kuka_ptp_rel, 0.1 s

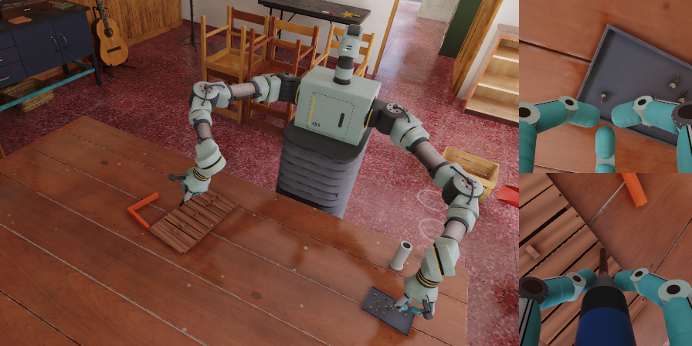R joints 98 35 -112 82 -139 120 -10, 554 -346 115, -8 -48 -88, -96 -21 20, 22, tips 0 -18 145, 14 10 145, -20 8 146. L joints 77 55 -85 66 -124 97 -61, 551 470 32, 0 0 -100, 73 -68 0, 13, tips 0 15 132, 12 -7 132, -13 -7 132. Torso joints 304. Base. Camera 1289 244 997, -71 -30 -64, -45 89 8

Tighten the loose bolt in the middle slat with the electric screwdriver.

R: PTP_REL {A1 0.32, A2 -0.16, A3 -0.13, A4 -0.06, A5 0.14, A6 0.28, A7 -0.28}
R: GRIP(6.7)
L: GRIP(13.3)
